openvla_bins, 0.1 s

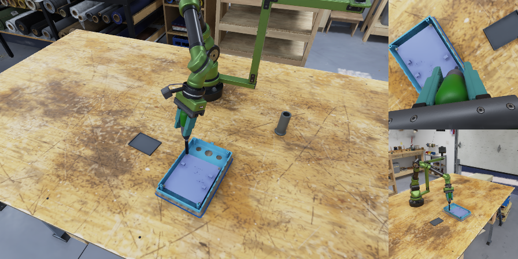R -37 -4 769, -25 81 53, -63 -55 55, 37. Camera 1481, -2 -70 -72

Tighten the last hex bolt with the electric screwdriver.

128 128 129 128 128 128 75
